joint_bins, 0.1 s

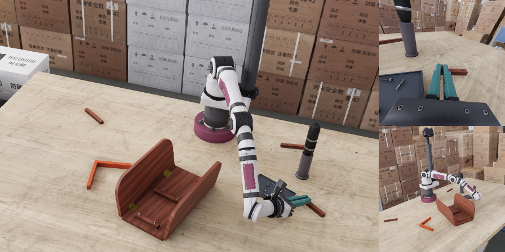R joints -24 91 41 24 118 2, 309 378 26, -70 66 -25, 68 73 2, 6. Camera 1606 226 1195, -79 -16 -59, -25 97 7

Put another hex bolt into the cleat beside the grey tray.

128 128 128 128 128 128 67
